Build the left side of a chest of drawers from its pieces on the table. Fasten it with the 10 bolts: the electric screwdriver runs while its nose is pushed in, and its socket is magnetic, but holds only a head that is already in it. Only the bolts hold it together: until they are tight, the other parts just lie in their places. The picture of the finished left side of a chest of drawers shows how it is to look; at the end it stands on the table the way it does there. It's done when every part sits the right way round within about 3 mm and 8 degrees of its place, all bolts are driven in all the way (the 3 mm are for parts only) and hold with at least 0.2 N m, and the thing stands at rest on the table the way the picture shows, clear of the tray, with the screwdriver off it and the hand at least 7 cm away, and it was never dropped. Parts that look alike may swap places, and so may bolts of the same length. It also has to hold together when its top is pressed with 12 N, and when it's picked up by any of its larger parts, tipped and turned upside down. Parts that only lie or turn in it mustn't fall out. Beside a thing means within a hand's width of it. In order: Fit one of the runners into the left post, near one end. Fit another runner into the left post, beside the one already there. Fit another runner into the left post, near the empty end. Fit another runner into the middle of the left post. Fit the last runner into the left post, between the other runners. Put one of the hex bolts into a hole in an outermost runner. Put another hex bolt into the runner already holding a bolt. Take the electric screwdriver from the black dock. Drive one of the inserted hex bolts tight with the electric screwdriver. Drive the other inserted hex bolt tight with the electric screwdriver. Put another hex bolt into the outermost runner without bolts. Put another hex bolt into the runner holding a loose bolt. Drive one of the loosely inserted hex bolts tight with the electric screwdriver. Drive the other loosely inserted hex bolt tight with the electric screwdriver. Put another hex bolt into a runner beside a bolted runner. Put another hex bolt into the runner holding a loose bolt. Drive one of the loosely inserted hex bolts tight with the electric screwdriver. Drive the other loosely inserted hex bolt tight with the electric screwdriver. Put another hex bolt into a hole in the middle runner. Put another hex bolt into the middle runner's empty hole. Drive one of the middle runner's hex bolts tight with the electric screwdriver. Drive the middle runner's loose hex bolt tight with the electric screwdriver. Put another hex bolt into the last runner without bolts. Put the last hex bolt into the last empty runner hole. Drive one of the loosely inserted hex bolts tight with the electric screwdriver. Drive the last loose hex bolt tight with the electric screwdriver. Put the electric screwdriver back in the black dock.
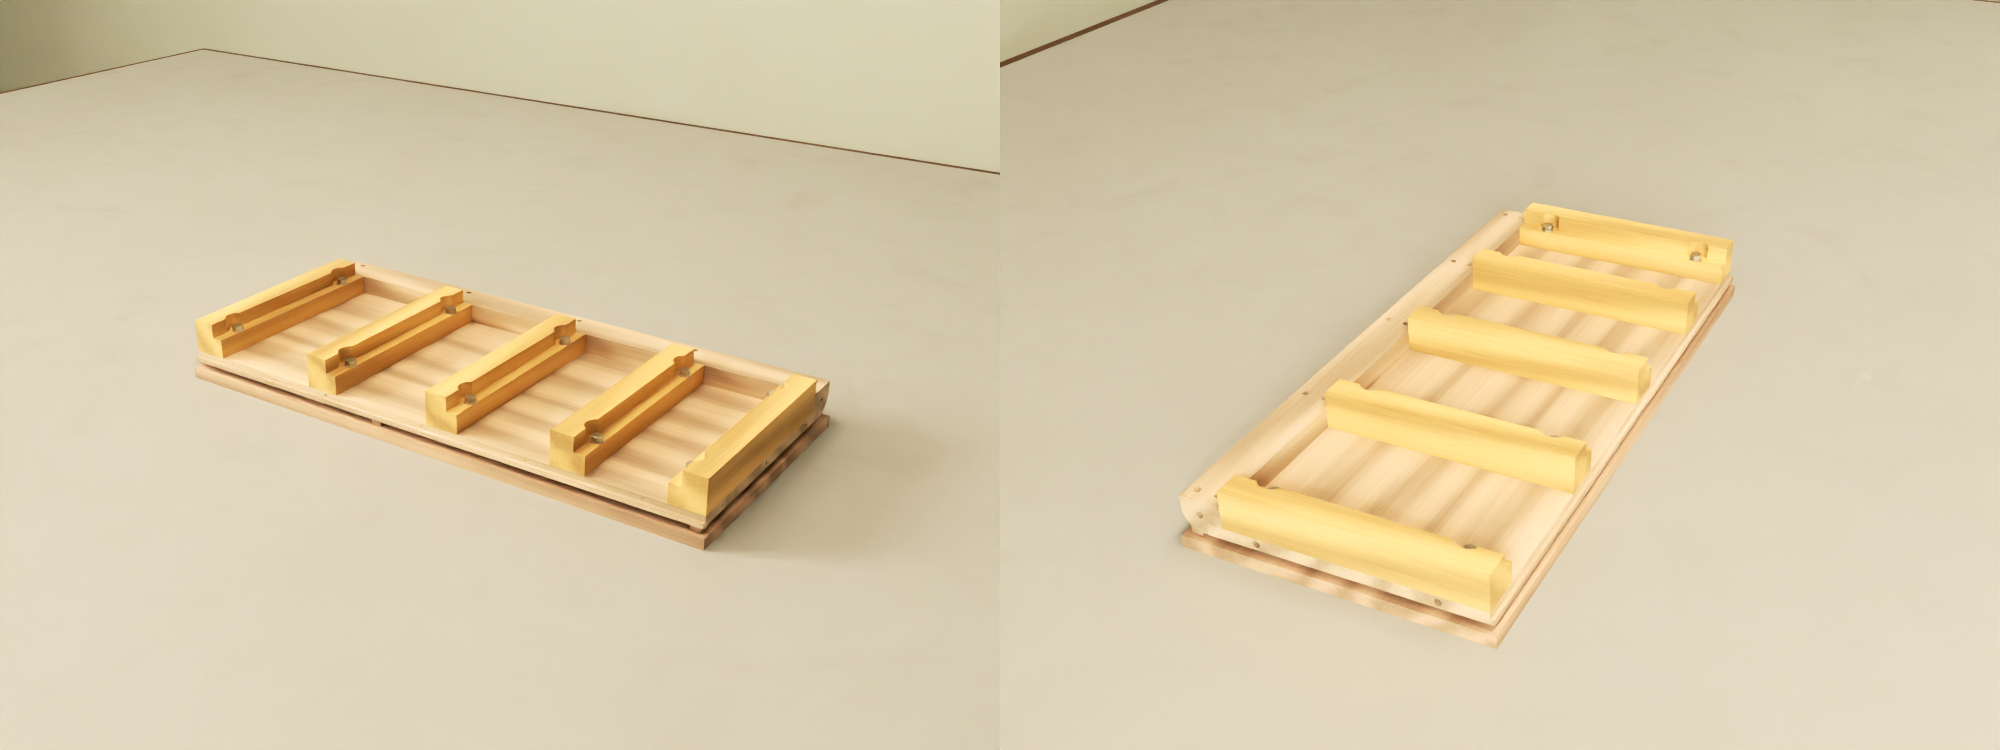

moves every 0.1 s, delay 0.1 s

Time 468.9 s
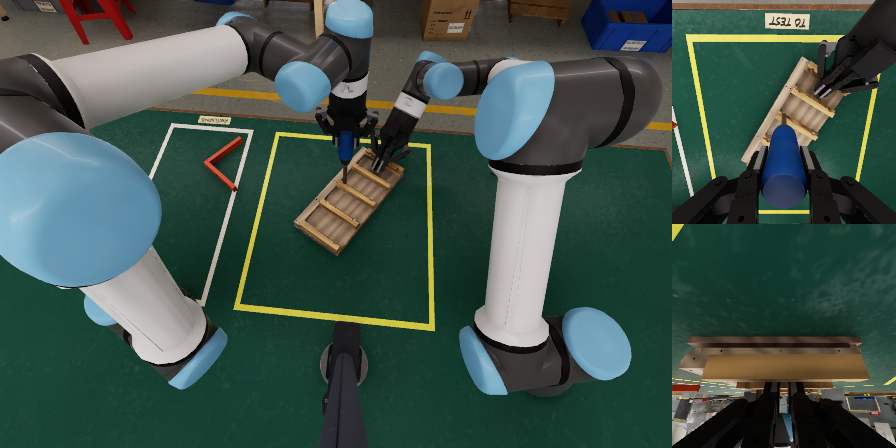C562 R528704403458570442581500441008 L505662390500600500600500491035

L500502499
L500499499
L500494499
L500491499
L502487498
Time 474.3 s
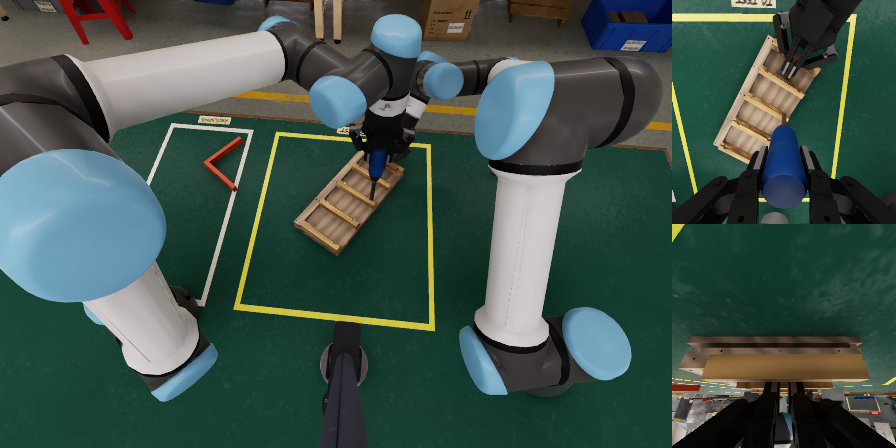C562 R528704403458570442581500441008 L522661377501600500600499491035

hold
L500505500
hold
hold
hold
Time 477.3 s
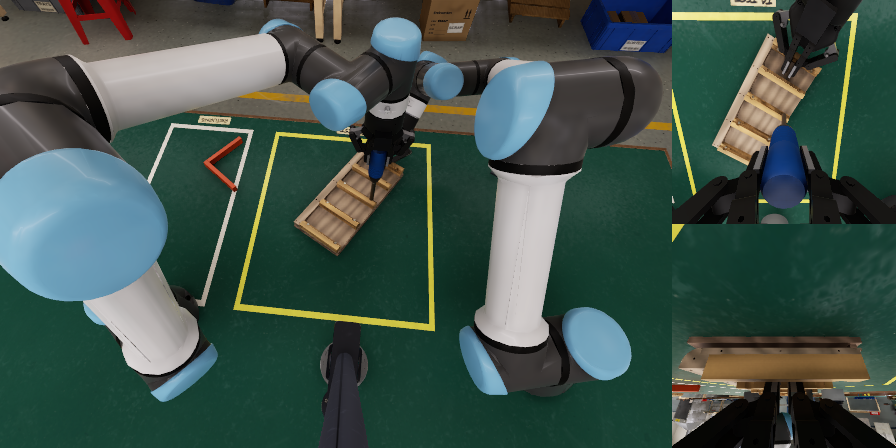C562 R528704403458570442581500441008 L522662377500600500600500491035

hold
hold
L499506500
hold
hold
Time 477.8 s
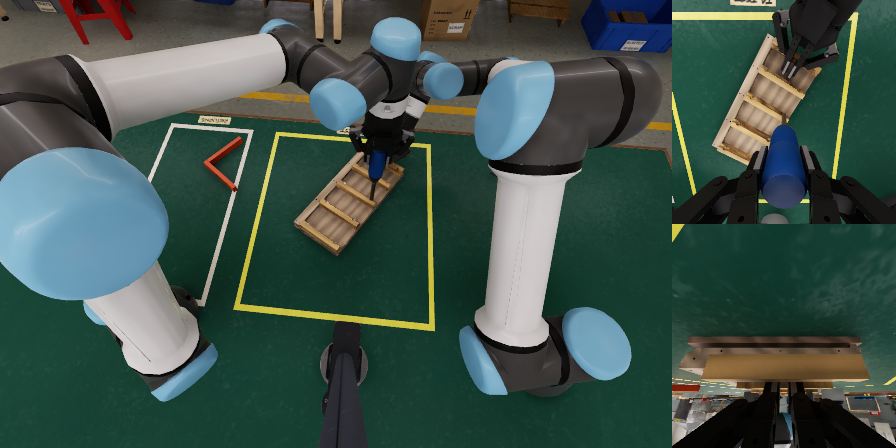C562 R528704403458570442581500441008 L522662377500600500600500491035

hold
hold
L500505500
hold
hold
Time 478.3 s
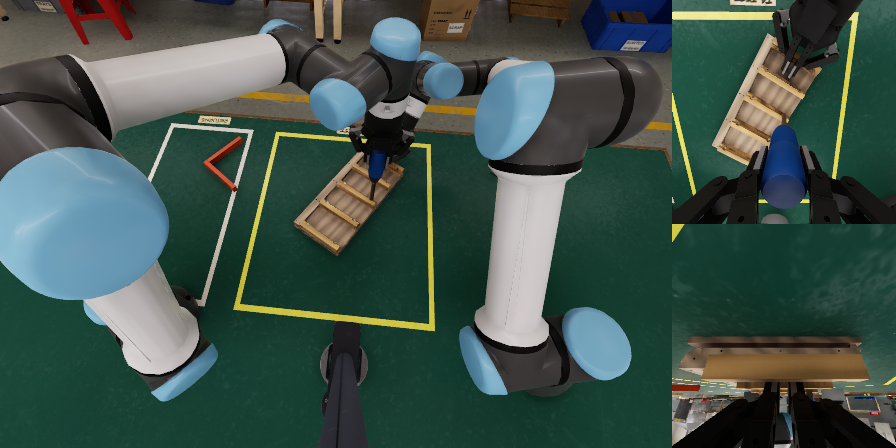C562 R528704403458570442581500441008 L522662377500600500600500491035

hold
hold
hold
L499505499
hold
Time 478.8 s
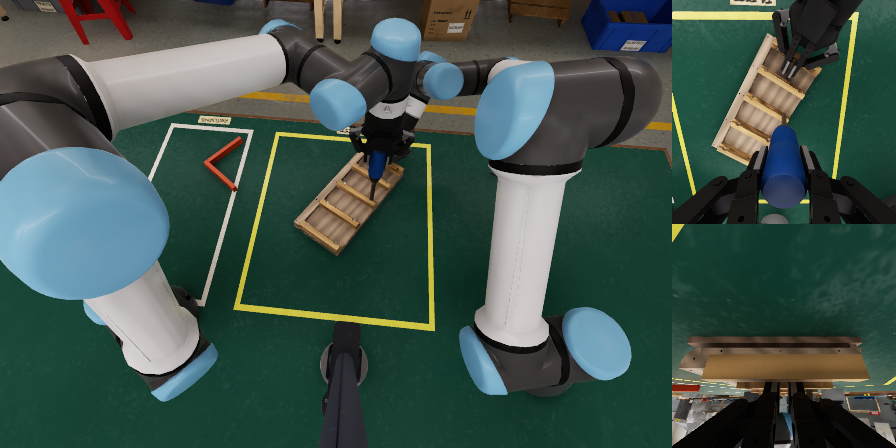C562 R528704403458570442581500441008 L522662377500600500600500491035

L500505500
hold
hold
hold
L499505500
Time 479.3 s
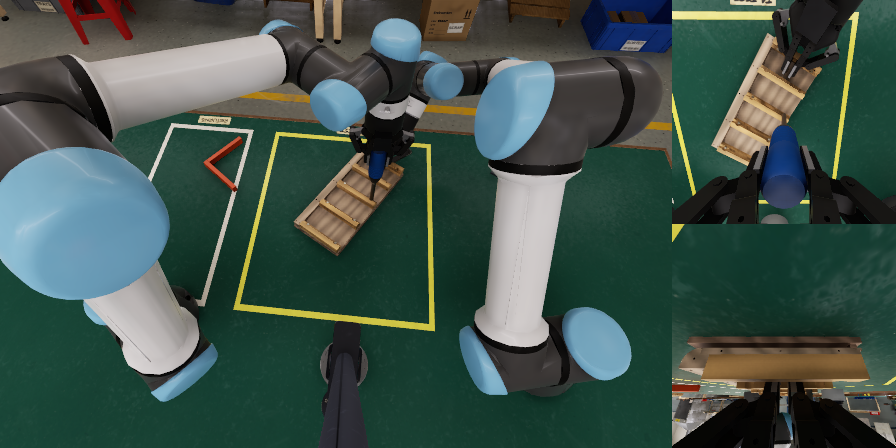C562 R528704403458570442581500441008 L522662377500600500600500491035

hold
hold
hold
hold
hold
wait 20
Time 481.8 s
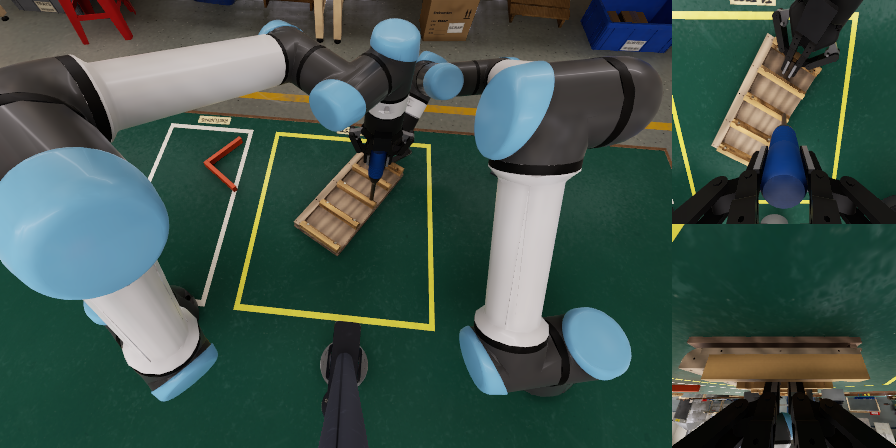C562 R528704403458570442581500441008 L522662377500600500600500491035

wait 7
L500503499
L500499499
L500495500
L500491500
L499483501
R500501500 L494478501
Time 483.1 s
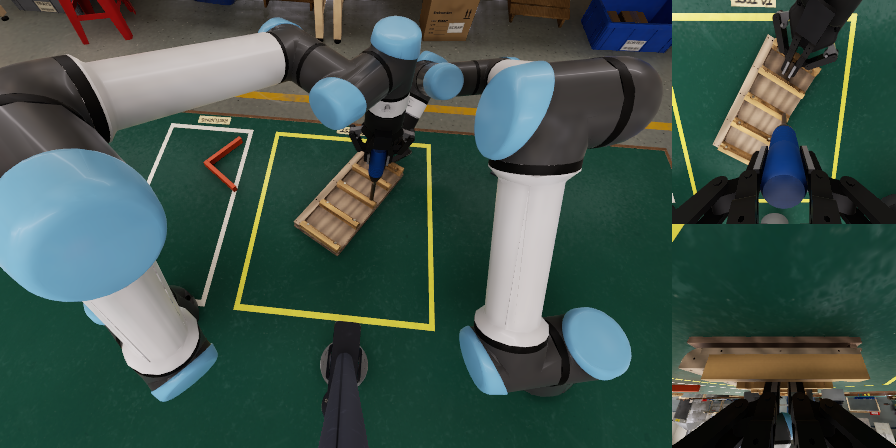C562 R528704403458570442581500441008 L522659377500600501600500491035

R500499500 L487478502
R500493500 L477479503
R501485499 L467482503
R504481500502499500500 L458484503
R509481501504498499500 L451487504
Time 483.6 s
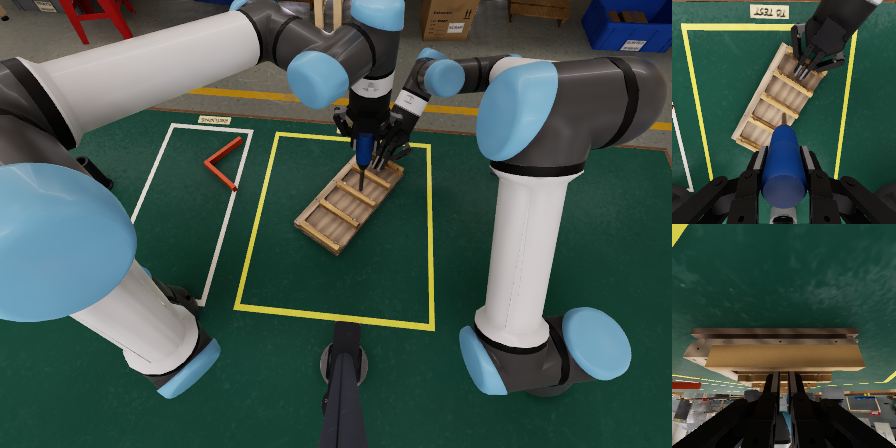C562 R528699403458570442581500441008 L510649378501600501600499491035

R515484501506496499500 L446488504
R522489501509494499500 L445489504
R528495502512493499500 L446489504
R533499503514492499500 L448489503
R536501503515491499500 L449489503
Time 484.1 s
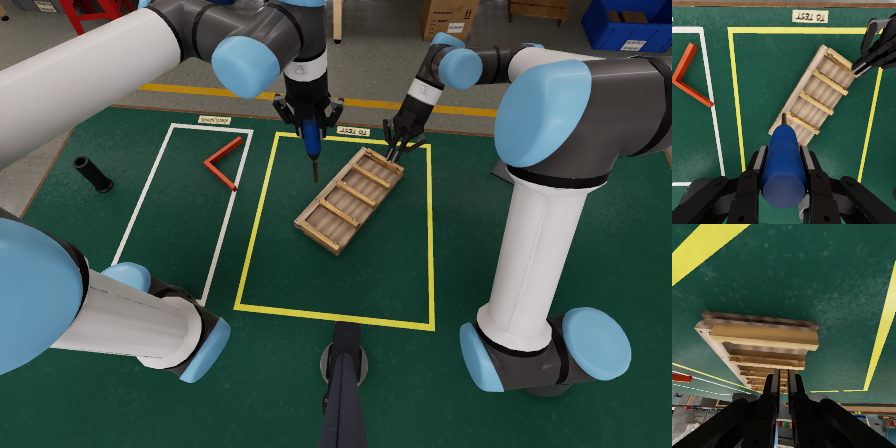C562 R539694404464580451586509450008 L480643380501600501600499491035

R536500503516491499500 L448489504
R537500503516491499500 L453490505
R538501503516491498500 L459492504
R537502503516491498500 L470494503
R538502502516491498500 L479495501
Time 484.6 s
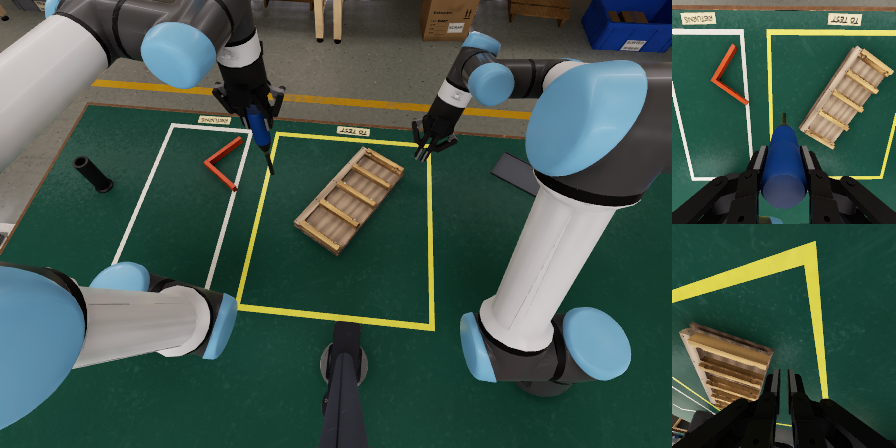C562 R560694406471591471593520470008 L455638381501600501600499491035

R537502502516491498500 L489497500
R537501503516491499500
R537501503516491499500
R536500503516491498500
R536499503515491498500
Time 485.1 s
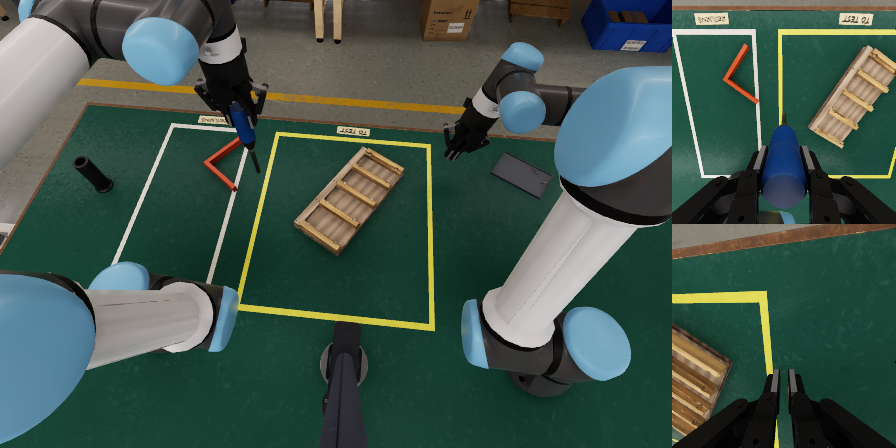C562 R580695408475597495597525493008 L451637381500600500600500491035

R537500503515491498506
R537500502516491499500
R537500502516491499500
R537500503516491498500
R536501504515492498500
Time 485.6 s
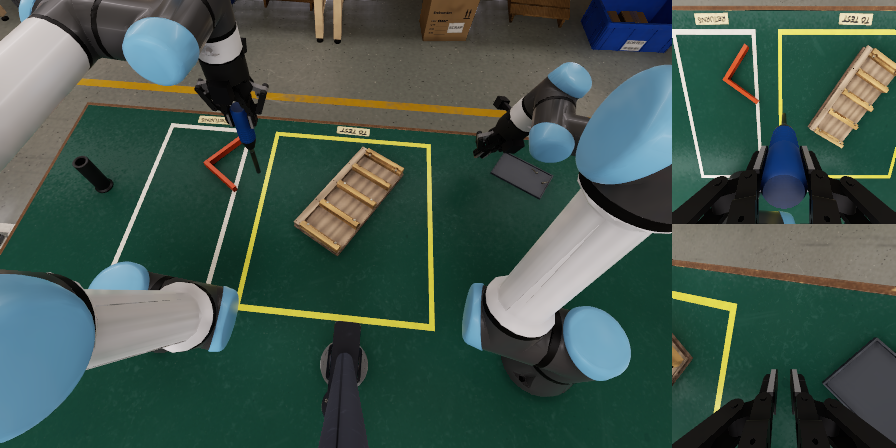C562 R601695410475595520596522517014 L451637381500600500600500491035

R536501504516492499500
R536501503516491499500
R537502502515491499500
R536501502515491499500
R533502502515492499500
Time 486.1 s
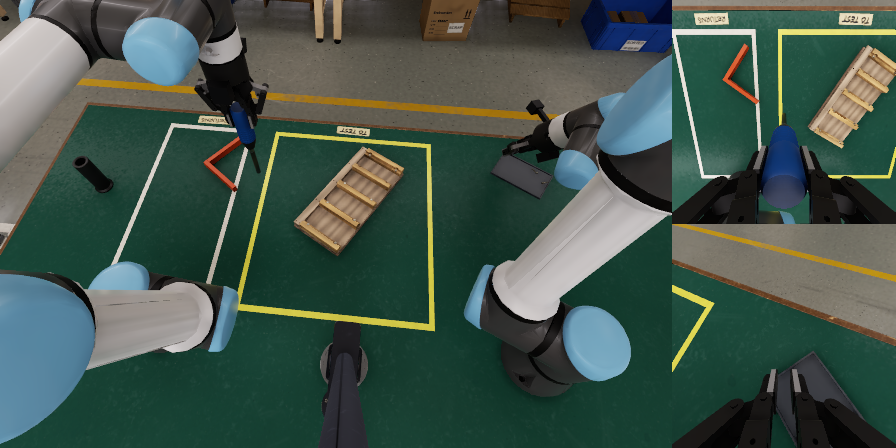C562 R621695412471586542591512539014 L451637381500600501600500491035

R531503502514493499500
R526505502512494500500
R519505502509495500500
R512506501505497500500
R506505500503499500500
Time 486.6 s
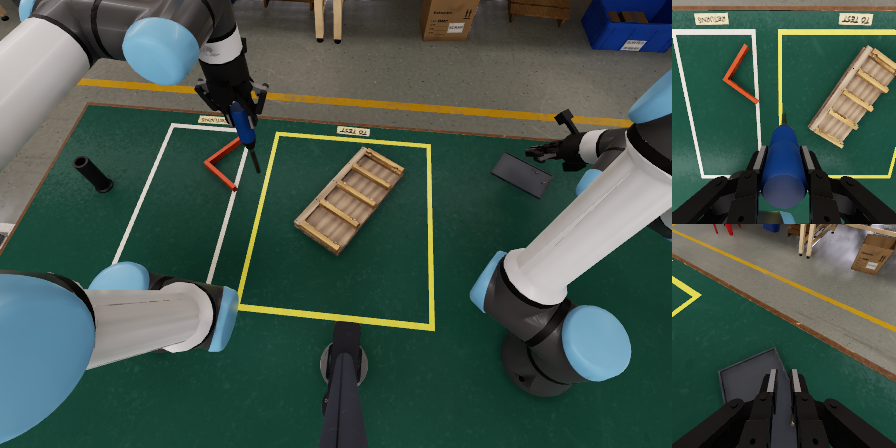C562 R635697413465575556586502551014 L451637381500600501600500491035

R502503500
hold
R500500500
hold
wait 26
R501502498
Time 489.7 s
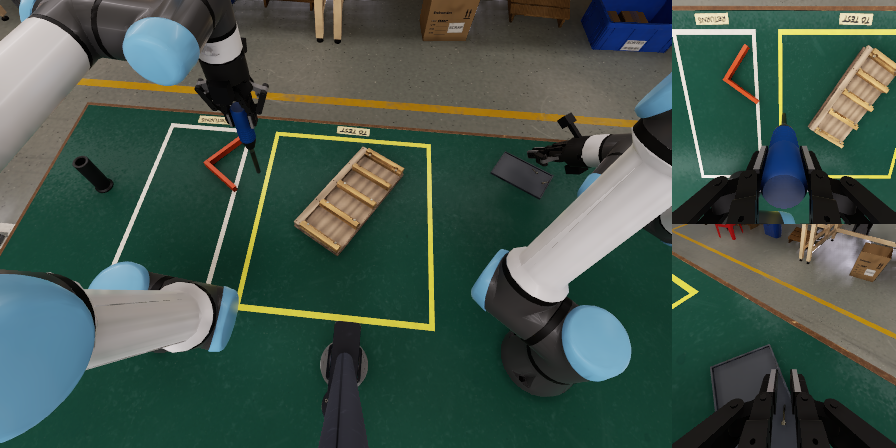C562 R636698413465574557586501551014 L451637381500600500600500491035

R503504494500501500500
R505507489500503500500
R506510486500505500500
R506512487500505500500
R505511490500503500500
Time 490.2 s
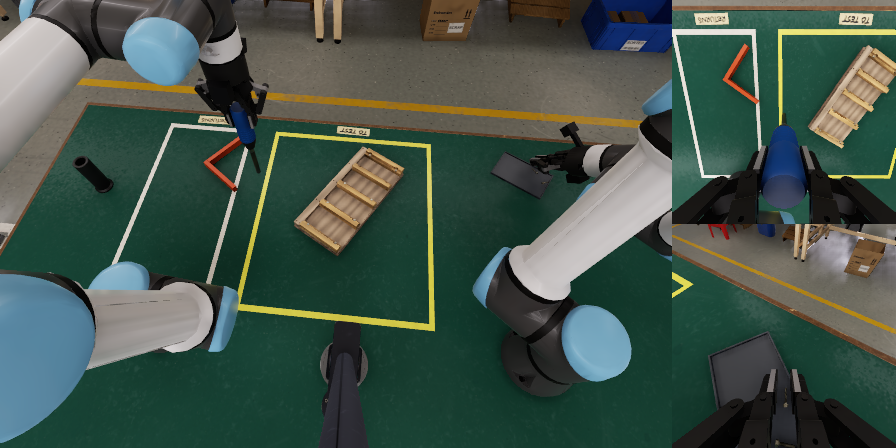C562 R639703407469574559589501546014 L451637381500600501600500491035

R503508494
R501505497500501500500
hold
hold
hold
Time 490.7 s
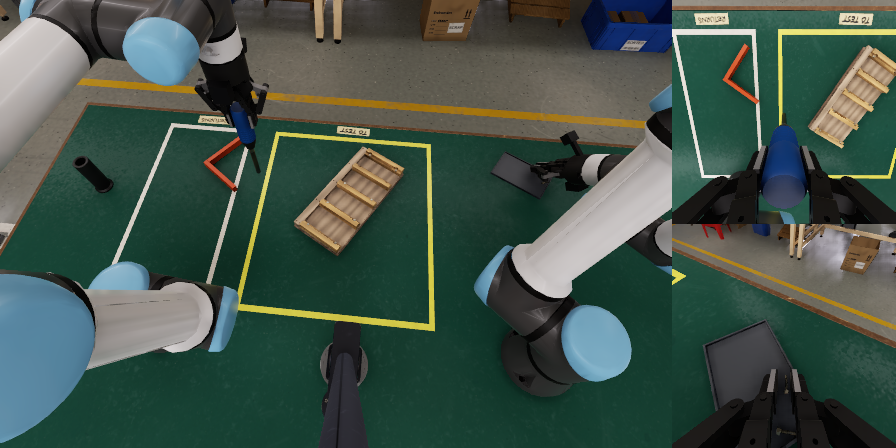C562 R640705406469574560590501544014 L451637381500600500600500491035

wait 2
R500501500
R500502500
R500503500
R500503500
R500503500
R500503500
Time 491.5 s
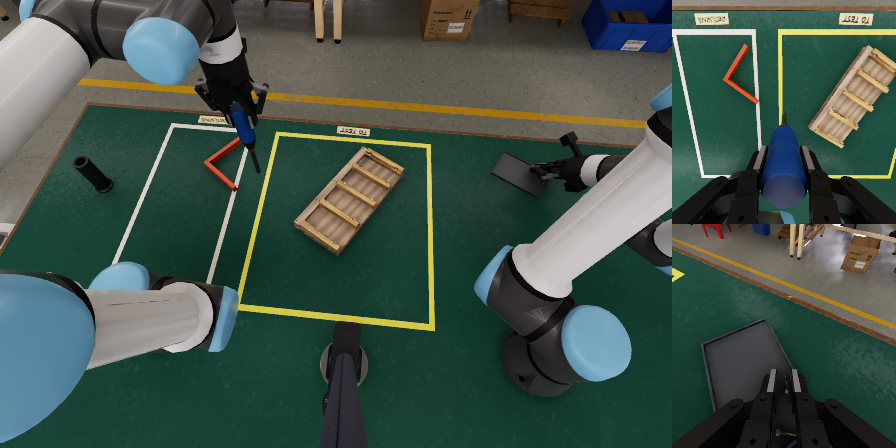C562 R640706406469574560590501545014 L451637381500600501600500491035

R500500500
hold
hold
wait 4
R500501501
R500502501
